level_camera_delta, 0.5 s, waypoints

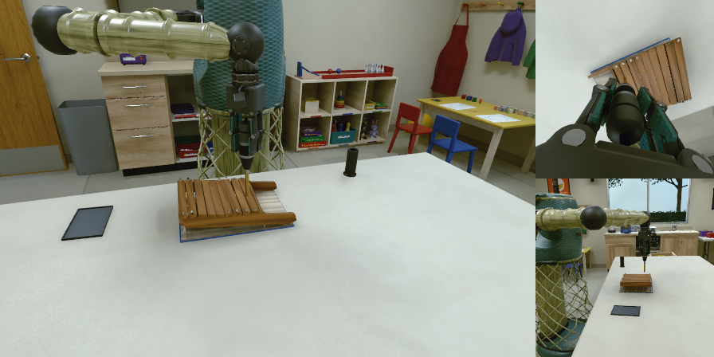R -48 285 762, 0 100 0, -91 0 41, 35. Base. Camera 517, 1 45 89, 100 -2 0

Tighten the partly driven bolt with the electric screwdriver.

R510505473499430500490 B500500500
